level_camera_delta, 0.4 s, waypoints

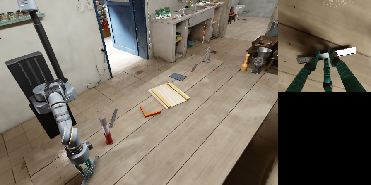R -376 867 498, 0 100 -1, -27 1 96, 33. Base. Camera 1657, -6 58 81, 99 10 0

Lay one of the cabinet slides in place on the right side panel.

R495423506500500500490
